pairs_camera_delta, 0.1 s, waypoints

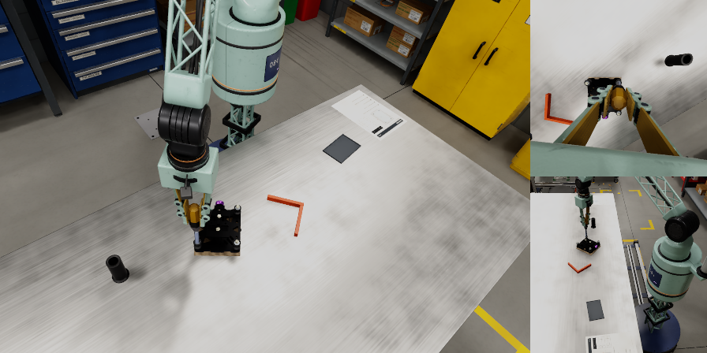R -191 108 948, -10 64 76, -99 -15 -1, 32. Base. Camera 1011, 9 -64 -76

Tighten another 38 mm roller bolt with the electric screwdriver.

position x=+0 y=+1 z=+1 rotation rx=+0.0 ry=+0.3 rz=-0.2 grip=-32 | base forward=+0 left=+1 turn_left=+0.0
